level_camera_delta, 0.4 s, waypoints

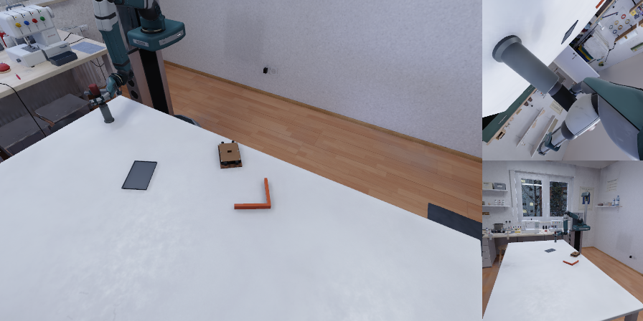R -675 642 1024, -79 0 -61, 61 -5 -79, 96, tips 15 -12 123, 21 106 124, 4 106 126. Base. Camera 780, 1 71 70, 100 -2 0

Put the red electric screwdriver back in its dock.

R545499525500492500500t500500501i500500501m500500500 B500500500
